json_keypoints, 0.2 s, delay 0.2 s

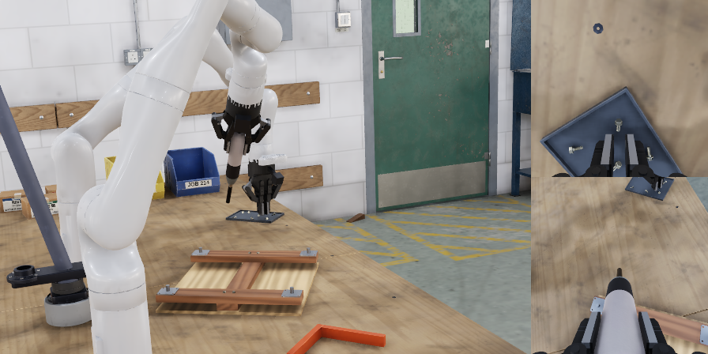R 409 107 302, 0 57 -82, 95 -25 -18, 32. L 597 507 42, 0 3 -100, -97 -23 0, 9. Camera -75 -1509 584, 31 93 -21, 94 -33 -5
{"right": {"points": [409.6, 39.1, 400.7, 384.8, 113.8, 306.5, 434.0, 100.8, 297.4]}, "left": {"points": [597.7, 503.1, 161.6, 582.8, 503.8, 41.7, 611.5, 510.4, 41.7]}}

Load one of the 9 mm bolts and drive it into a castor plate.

{"right": {"points": [409.8, 38.2, 400.9, 400.0, 109.6, 304.5, 419.0, 104.6, 300.9]}, "left": {"points": [598.3, 502.4, 158.7, 583.3, 503.2, 38.7, 612.3, 509.6, 38.8]}}
